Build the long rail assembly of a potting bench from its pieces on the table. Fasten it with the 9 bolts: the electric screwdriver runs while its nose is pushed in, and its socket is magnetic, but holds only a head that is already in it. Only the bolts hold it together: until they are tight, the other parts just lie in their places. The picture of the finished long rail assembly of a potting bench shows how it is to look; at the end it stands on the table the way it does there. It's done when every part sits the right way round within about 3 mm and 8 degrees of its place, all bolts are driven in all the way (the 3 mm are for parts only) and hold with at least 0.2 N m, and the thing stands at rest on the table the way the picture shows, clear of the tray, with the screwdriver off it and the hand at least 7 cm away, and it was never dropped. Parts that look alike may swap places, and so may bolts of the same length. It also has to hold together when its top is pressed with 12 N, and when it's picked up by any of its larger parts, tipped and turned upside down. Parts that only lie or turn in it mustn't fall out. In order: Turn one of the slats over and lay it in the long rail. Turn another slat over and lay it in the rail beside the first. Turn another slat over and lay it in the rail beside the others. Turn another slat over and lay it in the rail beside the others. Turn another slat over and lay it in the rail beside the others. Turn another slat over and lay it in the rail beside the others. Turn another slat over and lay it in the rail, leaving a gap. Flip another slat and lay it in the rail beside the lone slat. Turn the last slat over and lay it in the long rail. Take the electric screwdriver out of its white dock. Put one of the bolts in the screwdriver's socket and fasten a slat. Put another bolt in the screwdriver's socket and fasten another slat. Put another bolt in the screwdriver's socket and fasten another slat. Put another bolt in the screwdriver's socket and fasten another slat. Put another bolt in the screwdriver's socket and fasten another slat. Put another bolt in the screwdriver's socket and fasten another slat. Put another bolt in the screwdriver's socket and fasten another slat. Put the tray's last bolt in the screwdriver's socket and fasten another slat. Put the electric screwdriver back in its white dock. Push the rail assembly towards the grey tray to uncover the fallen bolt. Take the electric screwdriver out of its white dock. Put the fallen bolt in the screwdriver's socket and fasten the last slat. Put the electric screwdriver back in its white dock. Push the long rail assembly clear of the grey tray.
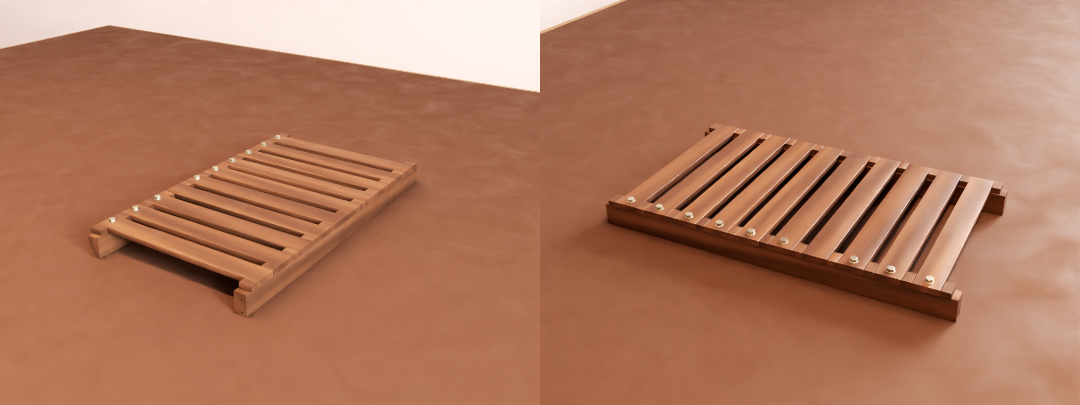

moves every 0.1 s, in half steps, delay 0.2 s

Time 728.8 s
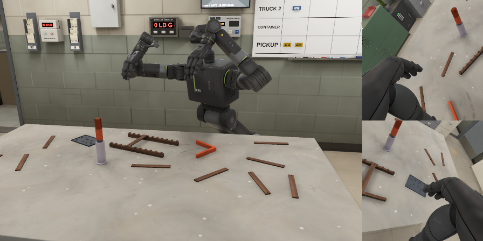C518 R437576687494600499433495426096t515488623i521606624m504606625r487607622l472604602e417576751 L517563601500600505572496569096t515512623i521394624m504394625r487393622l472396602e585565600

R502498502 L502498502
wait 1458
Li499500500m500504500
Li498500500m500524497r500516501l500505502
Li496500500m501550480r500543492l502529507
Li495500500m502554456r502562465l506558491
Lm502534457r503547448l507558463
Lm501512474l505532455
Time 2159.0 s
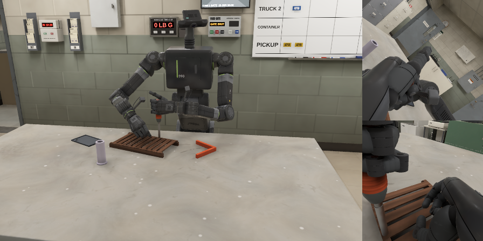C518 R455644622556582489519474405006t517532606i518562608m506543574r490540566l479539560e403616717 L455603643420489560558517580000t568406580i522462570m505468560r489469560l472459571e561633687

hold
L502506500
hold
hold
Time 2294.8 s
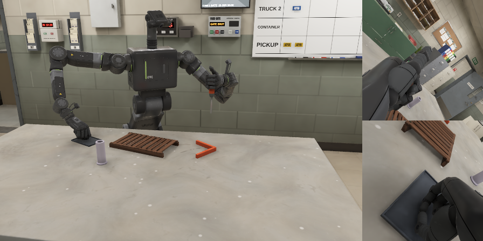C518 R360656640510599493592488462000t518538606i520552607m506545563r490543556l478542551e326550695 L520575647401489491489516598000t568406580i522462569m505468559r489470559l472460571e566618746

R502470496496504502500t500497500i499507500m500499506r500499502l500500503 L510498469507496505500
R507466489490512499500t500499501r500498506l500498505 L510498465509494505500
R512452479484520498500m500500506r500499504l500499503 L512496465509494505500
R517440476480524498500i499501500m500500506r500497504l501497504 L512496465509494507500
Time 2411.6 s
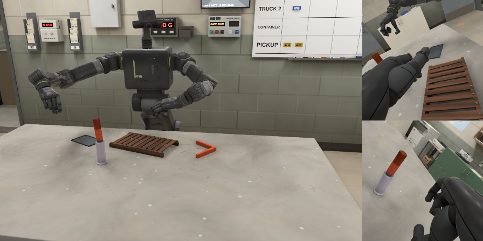C518 R352605595525593472555463426028t516517607i516577607m507543574r490541566l479539560e331581695 L478617601478593530594528480000t564404580i523420604m505416611r487421606l468432591e532583657

L536552504476524483500
L536552506476522483500
L532544506478518485500
L526532505483514490500
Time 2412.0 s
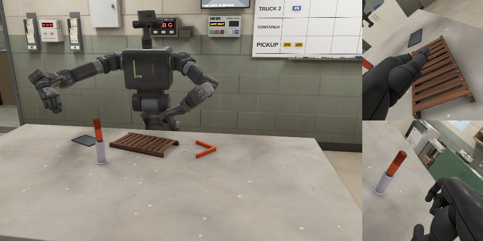C518 R352605595525593472555463426028t516517607i516577607m507543574r490541566l479539560e331581695 L487629600494599515591511461000t564404580i523420604m505416611r487421606l468432591e534585659

L514518504491510493500
L506506503
hold
hold
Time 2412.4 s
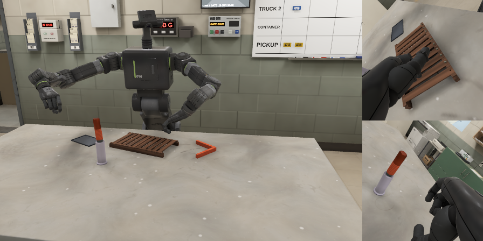C518 R352605595525593472555463426028t516517607i516577607m507543574r490541566l479539560e331581695 L492636600504600503587498451000t564404580i523420604m505416611r487421606l468432591e537587661

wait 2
Lt506507505i499497506m500503499r500501500
Lt512532521i497490516m500516494r500509497l501503499
Lt499563537i494481518m500531484r501525486l503513494
Lt464585539i493481512m501534473r502534471l507523484
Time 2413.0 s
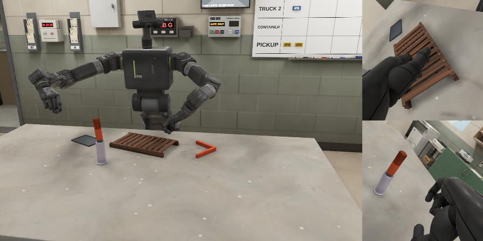C518 R352605595525593472555463426028t516517607i516577607m507543574r490541566l479539560e331581695 L492636600504600503587498450000t567408583i523418609m505418611r487422606l468432591e537587661

Lt446572524i495490504m502522474r503527467l508524476
Lt452548506i498495499r502513476l509514478
Lt475524497m500502493l506505487
Lt489510497i500496499m500502494r500501495l502501494
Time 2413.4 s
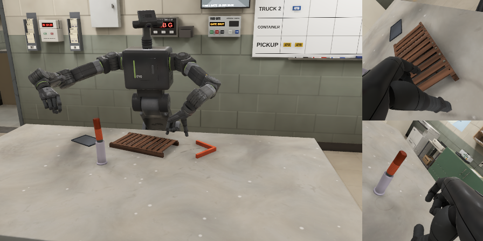C518 R352605595525593472555463426028t516517607i516577607m507543574r490541566l479539560e331581695 L492636600504600503587498450056t532497627i515397625m506454582r490458574l476458571e537587661

Ll501501496
Ll500500498
L502498502l500500499
Ll500500499
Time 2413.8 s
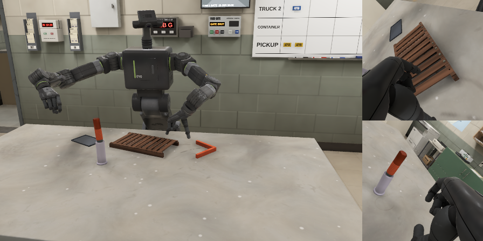C518 R352605595525593472555463426028t516517607i516577607m507543574r490541566l479539560e331581695 L492636600504600503587498450071t515512623i515395624m506456575r490460566l479461561e537587661

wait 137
Lt500492502i500508502
Lt500487502i500514502
Lt501485500i500516498
Lt500489496i500511494
Lt500492491i500510486
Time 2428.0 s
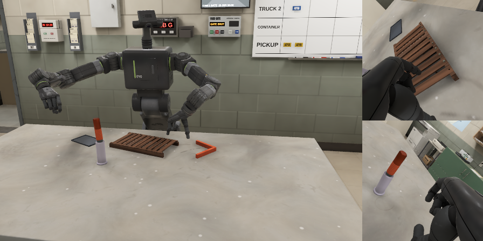C518 R352605595525593472555463426028t516517607i516577607m507543574r490541566l479539560e331581695 L492636600504600503587498450061t515505625i515402626m506457574r490460566l478461559e537587661

Lt501489484i501511485
Lt501491486i501510489
Lt500493491i500503495
Lt500496496i500502499
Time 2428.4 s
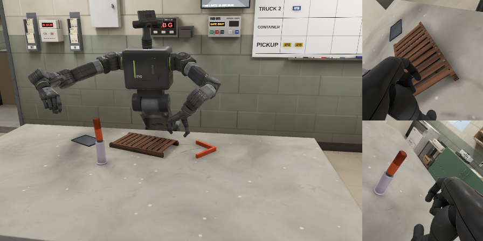C518 R352605595525593472555463426028t516517607i516577607m507543574r490541566l479539560e331581695 L492636600504600503587498450036t516490616i516420612m506457574r490460566l478461559e537587661

Lt499499500
Lt500498499i501505499m500500499
Lt500495499i501507498m500500497r500500497l501500497
Li501507499m500500497
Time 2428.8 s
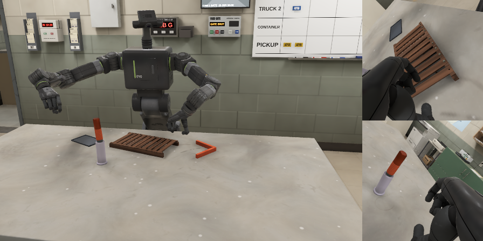C518 R352605595525593472555463426028t516517607i516577607m507543574r490541566l479539560e331581695 L492636600504600503587498450027t516482607i516425607m506457574r490460566l478461559e537587661

Lt501493499i501507499m500500497r500500497
Lt501493499i501506499m500500497r500500497l501499498
Lt501494499i501506499m500500497l501499498
Lt501494499i501506499m500500497r500500497l500500498
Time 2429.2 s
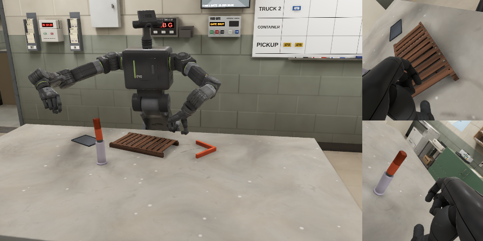C518 R352605595525593472555463426028t516517607i516577607m507543574r490541566l479539560e331581695 L492636600504600503587498450017t516477606i517433606m506456571r490460563l479461557e537587661

Lt501495499i501505499m500500497r500500497l500500498
Lt501495499i501505499m500500497l500500498
Lt500502502i499495503m500500506r500500504l500501504
L500502502t500501502i499497503m500500508r500500507l500501506
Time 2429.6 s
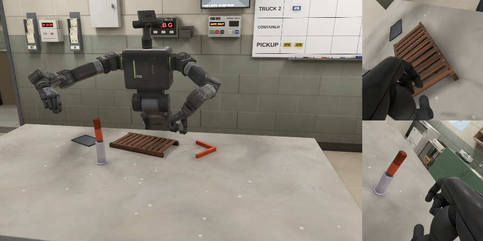C518 R352605595525593472555463426028t516517607i516577607m507543574r490541566l479539560e331581695 L492636600504600503587498450005t518469605i519441605m506456567r490460560l479460554e537587661

L500520502498500500500i499499502e500502500
L500544502t500497499i500504499m500500501r500499501l500500501
L502566502t500494497i501507497m500500497r500500497l501500497
L500574502498500502500t500495498i501505498r500500497l501499497
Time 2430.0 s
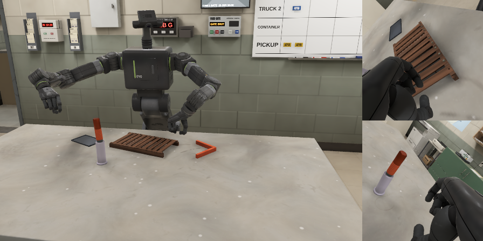C518 R352605595525593472555463426028t516517607i516577607m507543574r490541566l479539560e331581695 L492638600504600503587498450006t518468606i518439607m506457573r490460565l478461559e537587661

L502562504t501494498i501506498m500500497r500500497l501499497
L500538504t501495499i501505499m500500497r500500497l501499498
L493518507m500500497l500500498
L487506511t500496499i500504499m500500497r500500497l500500498
